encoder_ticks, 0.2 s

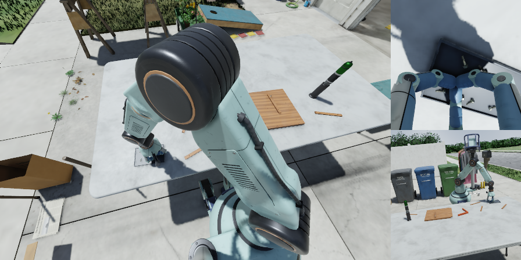R joints -46 32 111 -15 31 -19, 289 339 1, 0 0 -100, 21 98 0, 0, tips 0 -8 131, 7 4 131, -7 4 131. Torso joints 180. Base. Head -14 62. Camera 41 194 650, 46 -11 -88, -24 -97 0
1522,2406,3311,1877,2397,1837,0,0,-8,131,7,4,131,-7,4,131,180,0,0,2048,1889,2753

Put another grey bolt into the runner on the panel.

1522,2403,3312,1878,2399,1836,0,0,-4,129,2,1,128,-4,3,129,180,0,0,2048,1887,2752
